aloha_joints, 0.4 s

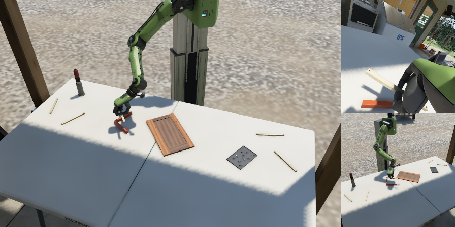R joints -15 48 79 -65 106, 323 -621 98, 11 -16 -98, -4 -99 16, 0, tips 18 36 106, 19 57 107, 6 44 64, -10 42 57. Torso joints 837. Base. Camera 1621 -787 1197, -71 26 -65, 35 94 -1
[-0.253, 0.839, 1.372, -1.134, 1.855, 0.00, 0.018, 0.036, 0.106, 0.019, 0.057, 0.107, 0.006, 0.044, 0.064, -0.010, 0.042, 0.057, 0.837, 0.000, 0.000, 0.000]

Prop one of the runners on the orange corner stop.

[-0.176, 0.762, 1.205, -1.203, 1.799, 0.00, 0.019, 0.039, 0.105, 0.019, 0.053, 0.106, 0.006, 0.044, 0.065, -0.010, 0.042, 0.057, 0.837, 0.000, 0.000, 0.000]
